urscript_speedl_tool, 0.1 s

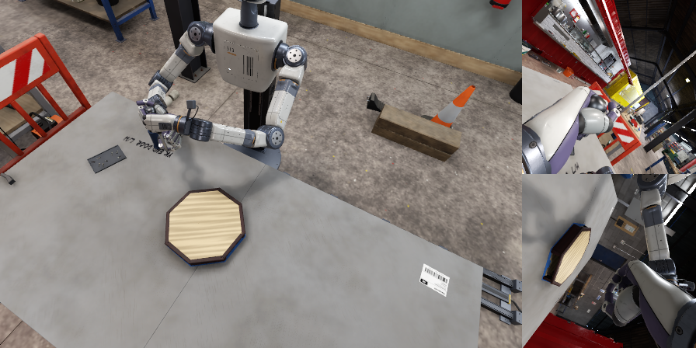R -332 850 641, -15 20 -97, 99 -2 -16, 0, tips 17 39 106, 19 51 108, 6 45 63, -10 43 56, -22 41 51. L -378 657 696, -67 -5 74, 73 14 67, 0, tips 36 -64 103, 20 -35 73, 5 -33 72, -9 -29 69, -21 -28 67. Base. Camera 1048, 4 84 54, 100 -5 0

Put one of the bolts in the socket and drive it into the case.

speedl(in_tool([-0.006, -0.004, 0.002, 0.00, 0.00, 0.00]), a=5) # right
rq_move(255) # right
set_thumb([0.000, 0.000, 0.000]) # right
set_index([0.000, 0.000, 0.000]) # right
set_middle([0.000, 0.000, 0.000]) # right
set_ring([0.000, 0.000, 0.000]) # right
set_little([0.000, 0.000, 0.000]) # right
speedl(in_tool([0.000, 0.000, 0.000, 0.00, 0.02, 0.02]), a=5) # left
rq_move(255) # left
set_thumb([0.000, 0.000, 0.000]) # left
set_index([0.000, 0.000, 0.000]) # left
set_middle([0.000, 0.000, 0.000]) # left
set_ring([0.000, 0.000, 0.000]) # left
set_little([0.000, 0.000, 0.000]) # left
set_base([0.000, 0.000, 0.00])
